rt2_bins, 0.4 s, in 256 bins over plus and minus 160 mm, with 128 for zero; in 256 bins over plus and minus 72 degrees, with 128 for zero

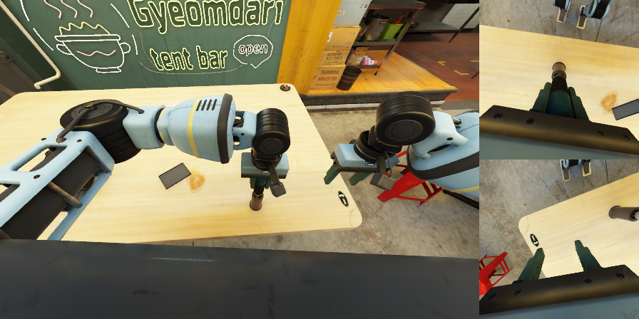R 401 -267 197, 0 0 -100, 1 100 0, 60. L 400 -48 160, 1 0 -100, 0 100 0, 31. Base. Camera 170 3 582, 60 2 -80, 4 -100 0

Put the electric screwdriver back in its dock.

0 128 128 128 128 128 128 117 128 128 119 128 128 128 255 128 128 128
